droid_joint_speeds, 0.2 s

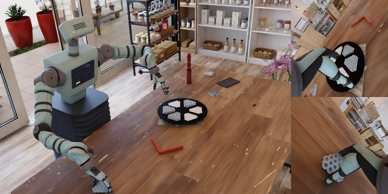R joints 43 48 -8 65 69 -69 14, 643 -441 11, 2 0 -100, 100 6 2, 81, tips 13 -8 104, 18 85 106, 3 87 105. L joints 47 75 -30 124 83 -87 73, 503 259 147, 0 1 -100, -99 17 0, 81, tips 13 11 103, 18 -89 104, 3 -89 105. Torso joints 183. Base. Camera 1438 -1087 1007, -54 69 -48, 81 59 -7

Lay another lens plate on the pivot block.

[0.00, -0.01, 0.00, -0.03, -0.01, 0.02, -0.02, 0.22, 0.000, 0.047, 0.002, 0.000, -0.045, 0.001, 0.000, -0.044, 0.000, 0.00, 0.00, 0.00, 0.00, 0.00, 0.00, 0.00, 0.00, 0.000, 0.000, 0.000, 0.000, 0.000, 0.000, 0.000, 0.000, 0.000, 0.000, 0.000, 0.000, 0.00]
